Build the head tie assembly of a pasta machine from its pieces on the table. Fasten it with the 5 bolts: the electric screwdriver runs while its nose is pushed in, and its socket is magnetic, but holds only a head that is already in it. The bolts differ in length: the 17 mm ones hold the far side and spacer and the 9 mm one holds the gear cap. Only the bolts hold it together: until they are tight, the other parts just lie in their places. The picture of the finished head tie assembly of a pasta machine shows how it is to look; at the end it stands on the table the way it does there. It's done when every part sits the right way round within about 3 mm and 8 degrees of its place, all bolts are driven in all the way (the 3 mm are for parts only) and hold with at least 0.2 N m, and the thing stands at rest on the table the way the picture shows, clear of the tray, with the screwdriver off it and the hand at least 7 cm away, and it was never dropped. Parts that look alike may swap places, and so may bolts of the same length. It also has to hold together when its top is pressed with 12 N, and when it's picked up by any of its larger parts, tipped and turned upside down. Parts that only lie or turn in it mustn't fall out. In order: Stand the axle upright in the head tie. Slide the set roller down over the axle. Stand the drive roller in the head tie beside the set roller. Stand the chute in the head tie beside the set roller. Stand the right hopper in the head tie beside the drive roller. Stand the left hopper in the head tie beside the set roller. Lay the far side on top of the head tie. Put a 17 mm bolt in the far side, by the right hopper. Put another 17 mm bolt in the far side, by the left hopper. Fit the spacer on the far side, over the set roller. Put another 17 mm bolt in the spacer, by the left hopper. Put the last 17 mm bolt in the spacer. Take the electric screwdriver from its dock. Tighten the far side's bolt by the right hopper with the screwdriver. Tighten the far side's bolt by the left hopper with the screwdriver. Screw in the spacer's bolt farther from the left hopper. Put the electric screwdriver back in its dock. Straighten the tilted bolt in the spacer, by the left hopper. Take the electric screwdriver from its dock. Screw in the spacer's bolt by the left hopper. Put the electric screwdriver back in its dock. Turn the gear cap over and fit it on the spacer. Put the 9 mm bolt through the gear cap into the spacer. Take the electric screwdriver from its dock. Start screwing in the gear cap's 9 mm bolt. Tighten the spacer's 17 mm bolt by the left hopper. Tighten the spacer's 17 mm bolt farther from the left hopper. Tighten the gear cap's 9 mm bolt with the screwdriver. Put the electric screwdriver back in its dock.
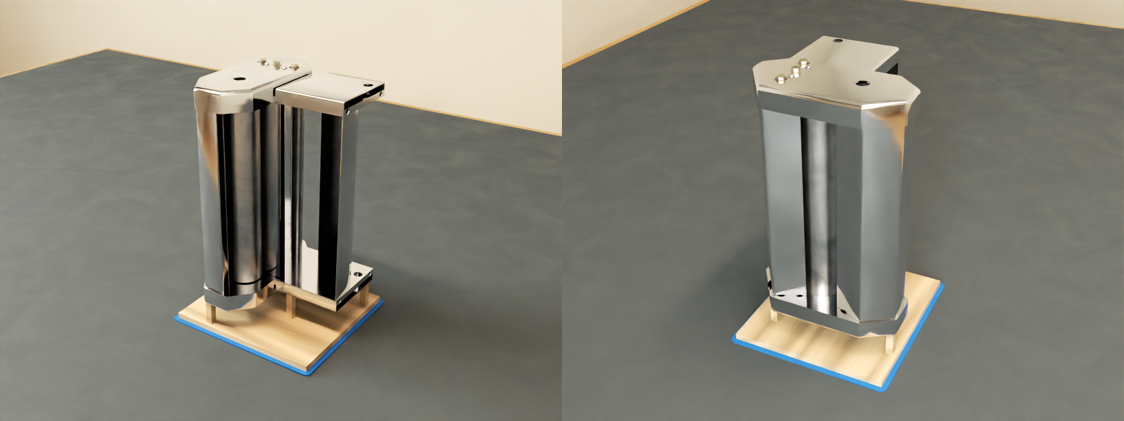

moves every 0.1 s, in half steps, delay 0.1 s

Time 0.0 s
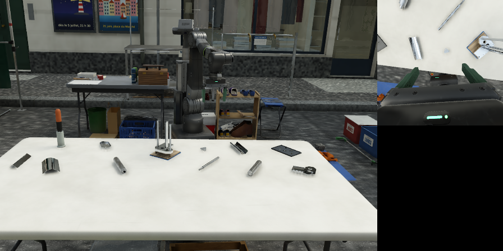C518 R539612715500600501404500474110e516534802

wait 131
B498494500
B495482500
B491468500
R492498500 B487456500
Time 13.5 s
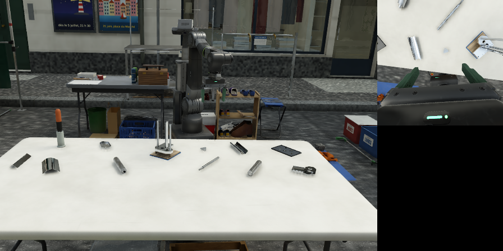C518 R535612715500600501404500474110e508534802

B484448500
B484444500
B484445500
B485450500
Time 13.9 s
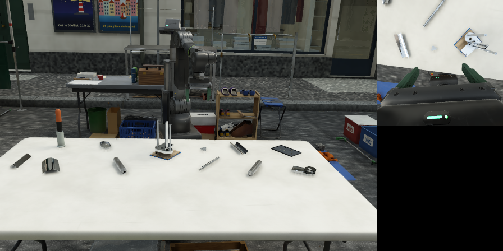C518 R510612715500600501404500474110e484534803

B488460500
B492472500
B496486500
hold
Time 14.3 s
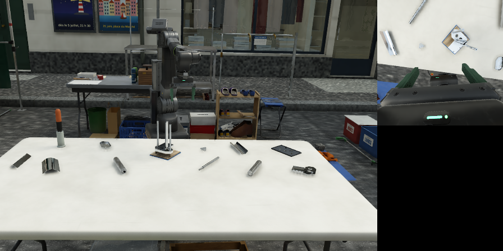C518 R494611716501600501404501474110e471534803

hold
hold
hold
hold
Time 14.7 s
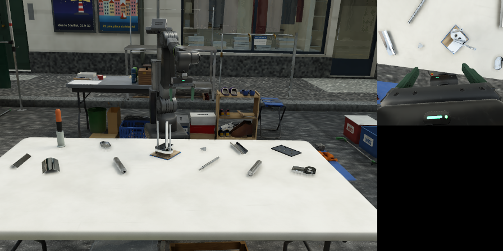C518 R494612716500600501404500474110e470534803

hold
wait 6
R500500500500500500460
R502502500500494502460
R504506498500488506460
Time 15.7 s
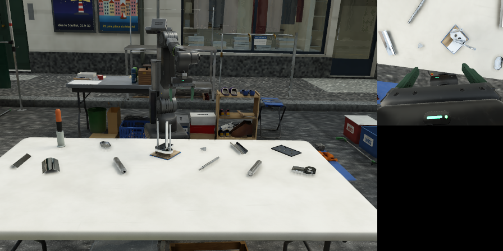C518 R494612715500600501404500473110e470534803

R508512498503484510500
R512516495503480512460
R520520493503474514460
R524522491501470518460
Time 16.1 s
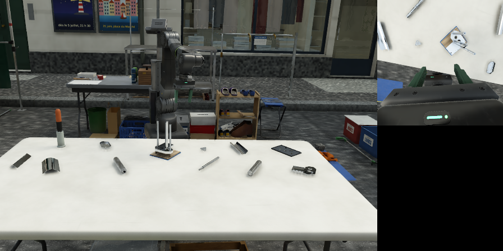C518 R496615715492600502408494460069e472535800

R526526491501468518467
R528528490503468518500
R527530488503468518500
R529530486503468518500
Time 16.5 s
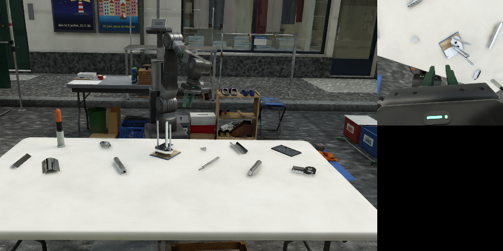C518 R502620712478598500422483439027e478536794

R529530486503468518500
R531532486503468518500
R531532486503468518500
R531530486503468518500
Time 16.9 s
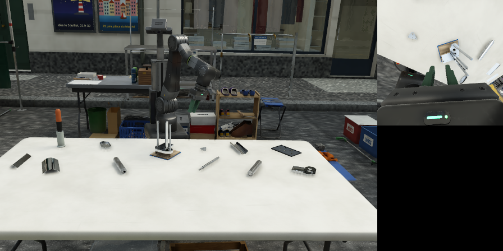C518 R510628708464593495445475420027e488539785

R531530486503468516500
R531532484501468516500
R531532484501468518500
R531532484503468518500
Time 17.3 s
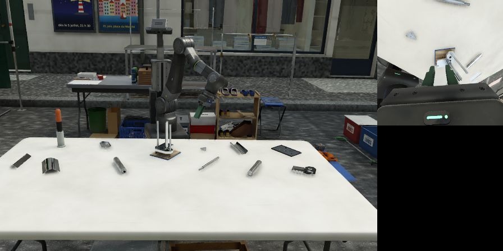C518 R517635705454588487470470409027e497543780

R531532482503468518500
R531532482503468518500
R531532482503468518500
R531532482503468516500
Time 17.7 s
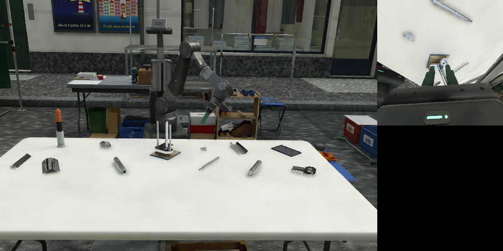C518 R523642701447582478493471405027e504546777

R529532482503468516500
R529532482501466518500
R529534482501466518500
R529534482503468518500
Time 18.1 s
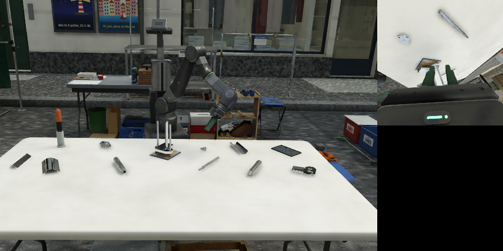C518 R530649697443575466521473406027e513551773

R529532478503468518500
R527532476503468516500
R525534479503468516500
R525534479501468518500
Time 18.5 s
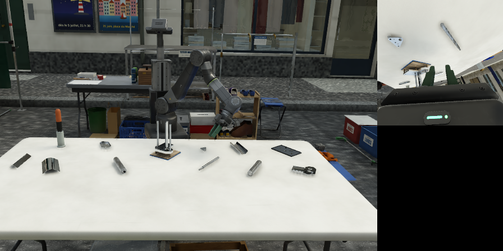C518 R536657692443569455546481413027e520557770

R523534479501468518500
R519534479503466516500
R515532477503468516500
R513532477503470516500
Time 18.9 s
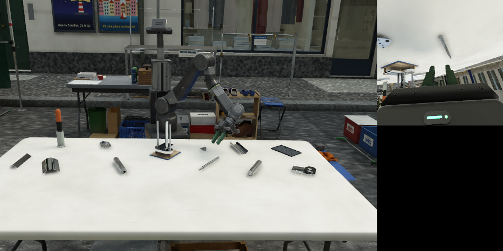C518 R542665687447562442568490427027e526563766

R507528478503474514500
R499524480501476512500
R495520482500482508500
R491520482500490506500
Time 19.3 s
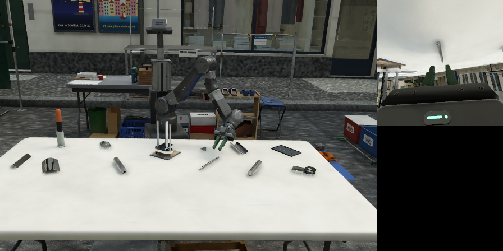C518 R543671682453558434581499441027e529567762

R491512488500496502500
hold
hold
R498498502
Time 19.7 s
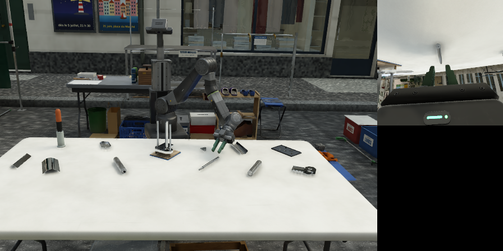C518 R542673680454558433583500444027e529569760

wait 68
R498500500
R494508492
R489516485
R483524479
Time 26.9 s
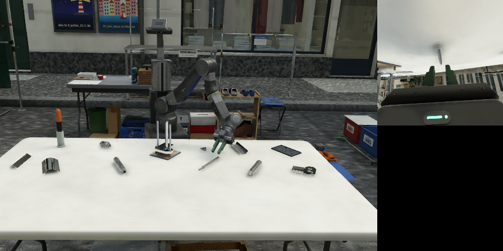C518 R541675679454558433583500444027e529570759

R479530477
R479530475
R481526477
R485520483
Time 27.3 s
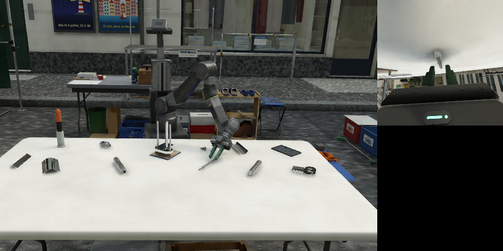C518 R538681674454558433582500443027e529574754

R489514489
R494508494
hold
hold
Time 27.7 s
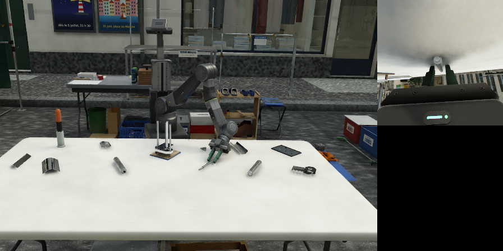C518 R536684671454558433582500443027e528576750

R498498500500498500473
hold
hold
hold
hold
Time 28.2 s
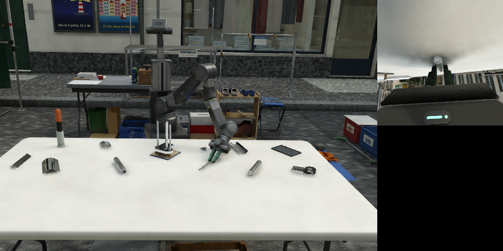C518 R536684671454558432583500444011e528576750

hold
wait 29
R498492502
R498474502
R496456500502502498500
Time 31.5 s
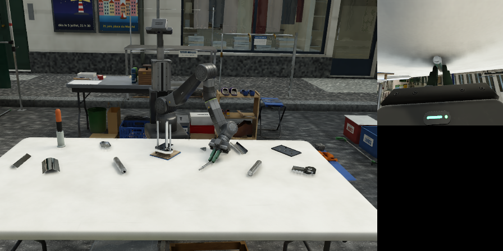C518 R536683671454558432583500444011e528575751

R490444503508502494500
R480436503513504487500
R462426504517506481500
R446424505521506477500
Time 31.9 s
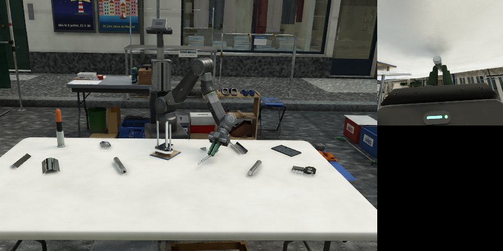C518 R534673671456564437582499443011e522567755

R434426506525506477500
R428430506525508477500
R424434508525508477500
R420438511525508477500
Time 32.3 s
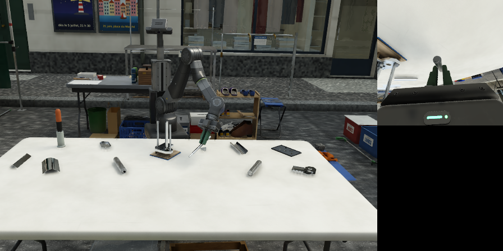C518 R521657672467581451579495438011e505553763

R419444513525508475500
R417452513527506474500
R417456513527506476500
R417464513527508476500
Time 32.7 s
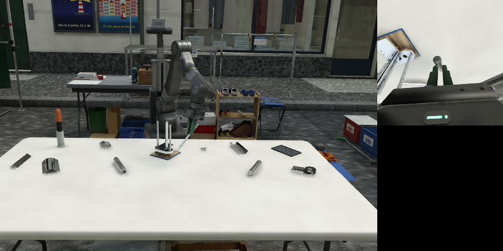C518 R504646675482593469574493433011e490545769

R417470513527508474500
R419476513527506474500
R419480513525506477500
R421486513525508477500
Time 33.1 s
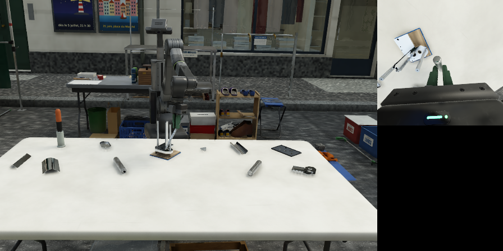C518 R484639677502600492569493428011e477544767

R423494514527508474500
R427502518527508474500
R433506520527506476500
R441508519527506476500
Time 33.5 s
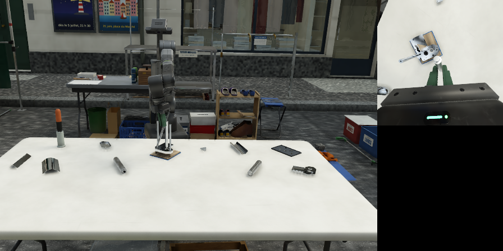C518 R470638680519598508564494423011e470546761

R449514521527508474500
R459518524525508475500
R480518529525506477500
R506516534521504481500
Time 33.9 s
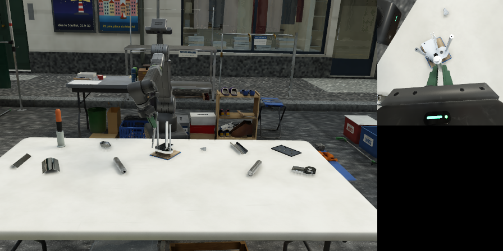C518 R458641684538589525559498419011e461551752

R532512538513504487500
R548506539
R546502533
R533500524
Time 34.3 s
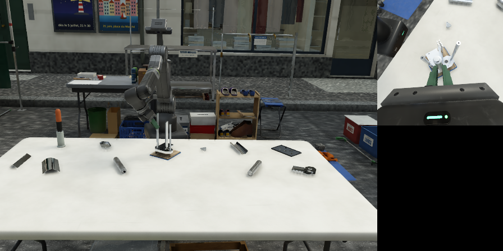C518 R465644692547582533556501417011e461551753

R517500513
hold
hold
hold
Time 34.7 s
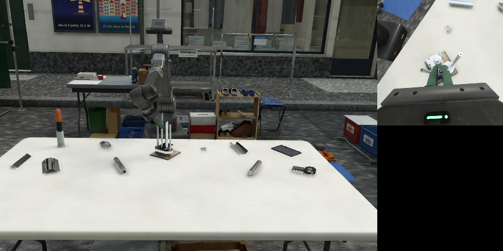C518 R468645695547582533556501417011e462550754

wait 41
R500500504500498498500
R500502506
R500502504
R502502504
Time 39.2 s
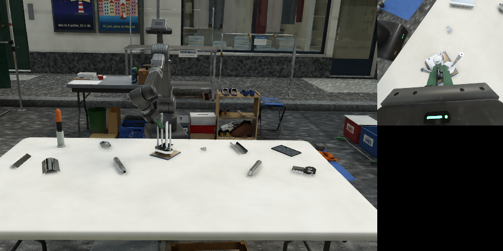C518 R468645695547582533557500418011e462550754

R502504504
R500504502
R500504502
R500502502
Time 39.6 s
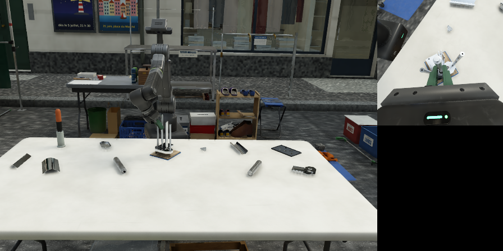C518 R468646695547582533557500418011e462550753

R500502502
R500504502
R500506502
R500508502
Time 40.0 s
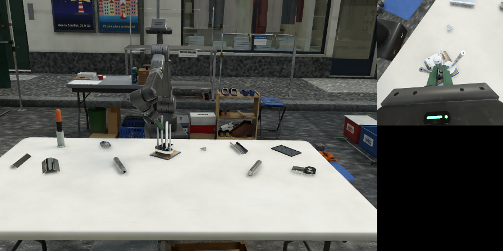C518 R468647695547582533557500418011e462550753

R500508502
R502508502
R502508502
R502508502
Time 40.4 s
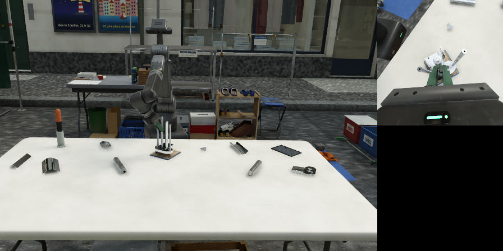C518 R468650695547582533557500418011e462551752

R500508502
R500510502
R500510502
R500508502
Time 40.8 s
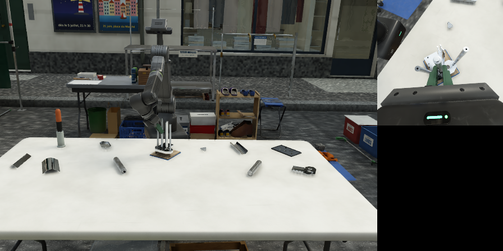C518 R468652695547582533557500418011e462552751

R502506504
R502504504
R502502502
R500502502
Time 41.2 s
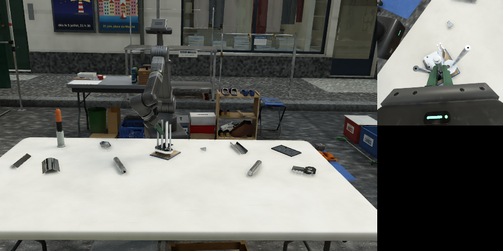C518 R468654695547582533557500418011e462552750

R500504502
hold
R500500502
R500498502
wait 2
